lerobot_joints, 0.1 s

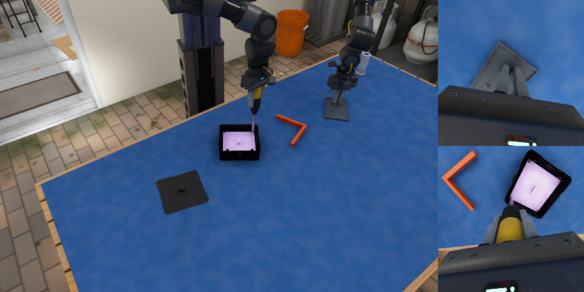R joints 91 -9 -118 85 -62 3 -16, 472 31 175, 1 0 -100, 34 -94 0, 36. L joints 60 59 -102 90 -51 -15 108, 403 465 23, 0 0 -100, 16 99 0, 10. Torso joints 849. Base. Camera 1324 -397 873, -68 23 -70, 33 94 -2
{"right_j1.pos": 91.5, "right_j2.pos": -8.7, "right_j3.pos": -118.3, "right_j4.pos": 84.7, "right_j5.pos": -61.8, "right_j6.pos": 3.4, "right_j7.pos": -15.9, "right_grip.pos": 33, "left_j1.pos": 59.5, "left_j2.pos": 59.2, "left_j3.pos": -102.5, "left_j4.pos": 89.6, "left_j5.pos": -50.8, "left_j6.pos": -14.9, "left_j7.pos": 107.6, "left_grip.pos": 9, "t1.pos": 848.7, "forward.pos": 0.0, "left.pos": 0.0, "turn_left.pos": 0.0}

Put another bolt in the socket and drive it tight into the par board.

{"right_j1.pos": 91.0, "right_j2.pos": -8.8, "right_j3.pos": -118.6, "right_j4.pos": 84.1, "right_j5.pos": -61.5, "right_j6.pos": 3.3, "right_j7.pos": -16.4, "right_grip.pos": 0, "left_j1.pos": 58.6, "left_j2.pos": 59.0, "left_j3.pos": -102.3, "left_j4.pos": 88.5, "left_j5.pos": -49.5, "left_j6.pos": -14.4, "left_j7.pos": 107.1, "left_grip.pos": 9, "t1.pos": 848.8, "forward.pos": 0.2, "left.pos": 0.0, "turn_left.pos": 0.0}
